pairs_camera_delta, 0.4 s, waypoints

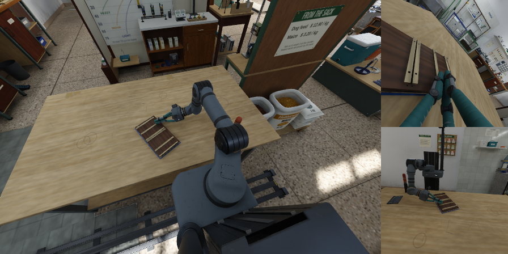R -246 -40 919, -94 31 15, -29 -49 -82, 4. Base. Camera 788, 0 -56 -83

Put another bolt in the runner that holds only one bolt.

position x=-1 y=+3 z=+1 rotation rx=-0.1 ry=+0.0 rz=+0.0 grip=-4
